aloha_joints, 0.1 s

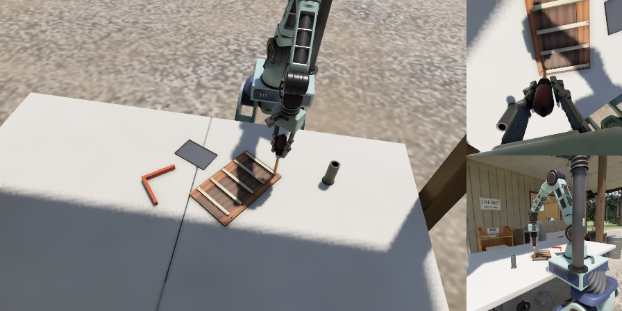R joints -23 16 -20 114 6 49 30, 454 37 157, 3 -1 -100, -50 -87 0, 30. Torso joints 280. Base. Camera 1290 -49 1035, -66 -6 -75, -15 99 5
[-0.400, 0.279, -0.347, 1.997, 0.101, 0.859, 0.519, 0.22, 0.280, 0.000, 0.000, 0.000]

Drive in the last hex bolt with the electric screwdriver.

[-0.398, 0.286, -0.345, 1.998, 0.105, 0.851, 0.517, 0.01, 0.280, 0.000, 0.000, 0.000]
